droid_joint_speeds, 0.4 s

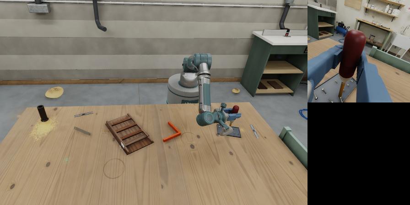R joints 7 58 70 67 104 48, 641 144 924, -29 94 -16, 96 30 -1, 32. Torso joints 55. Base. Camera 1542 -480 1654, -82 10 -56, 10 99 3

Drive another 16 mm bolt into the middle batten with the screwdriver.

[0.00, 0.01, -0.03, 0.00, 0.01, 0.01, 0.75, 0.000, 0.000, 0.000, 0.000]
